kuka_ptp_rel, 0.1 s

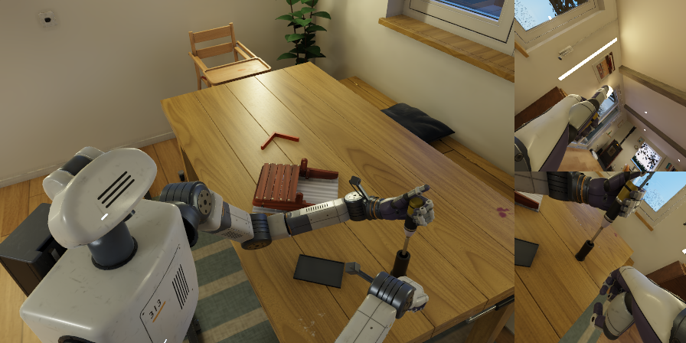R joints 70 -11 -72 58 59 -60 4, 579 235 153, 0 1 -100, 50 87 1, 7, tips 18 31 107, 18 62 107, 6 44 74, -10 40 66, -22 39 59. L joints 15 31 16 81 134 -42 -11, 621 401 306, 44 -86 24, -80 -50 -34, 0, tips 69 -93 80, 22 -48 85, 5 -40 79, -11 -41 78, -29 -44 74. Torso joints 680. Base. Camera 454 -347 1037, -26 73 -63, 96 28 -7

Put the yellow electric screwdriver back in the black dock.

R: PTP_REL {A1 0.00, A2 0.02, A3 -0.01, A4 0.05, A5 -0.02, A6 -0.01, A7 0.04}
L: PTP_REL {A1 -0.09, A2 -0.71, A3 0.34, A4 -0.89, A5 0.06, A6 -0.92, A7 -1.06}
